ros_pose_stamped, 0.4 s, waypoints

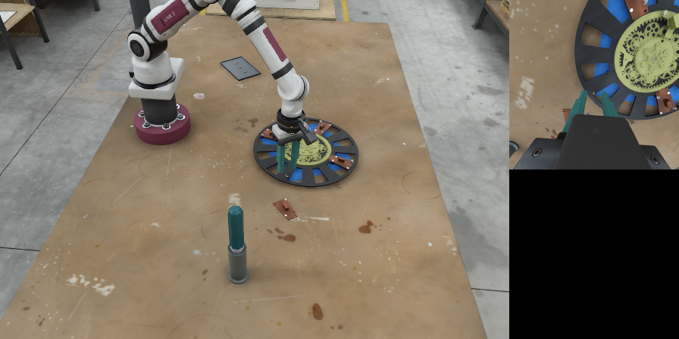R 394 -187 808, 0 -1 -100, 86 52 -1, 28. Camera 385 -996 1563, -7 72 -69, 100 10 0
pose: {position: {x: 0.3938, y: -0.1872, z: 0.8080}, orientation: {x: 0.491, y: 0.871, z: -0.004, w: 0.001}}
gripper: {position: 0.0277}

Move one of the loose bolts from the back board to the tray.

pose: {position: {x: 0.3938, y: -0.1872, z: 0.8081}, orientation: {x: 0.492, y: 0.871, z: -0.004, w: 0.001}}
gripper: {position: 0.0286}
